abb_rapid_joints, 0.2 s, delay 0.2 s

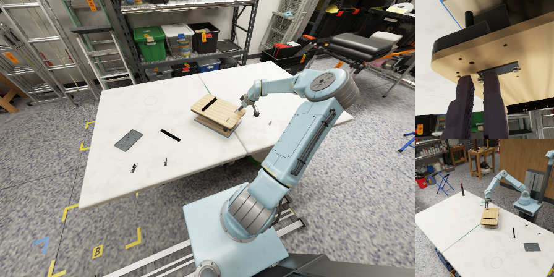R joints 66 50 52 97 -40 40 -44, 581 -261 116, 38 18 -91, -42 91 1, 11. Torso joints 451. Base. Camera 11 159 672, 59 -21 -78, -34 -94 0
MoveAbsJ [65.8,49.9,51.8,97.2,-39.6,40.1,-43.9], vmax, fine, tool0;
g_MoveTo 10.8;
Set_torso [451.2];
Set_base [0.0,0.0,0.0];

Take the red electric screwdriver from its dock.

MoveAbsJ [65.8,50.0,51.7,97.2,-39.7,40.0,-43.7], vmax, fine, tool0;
Set_torso [458.2];
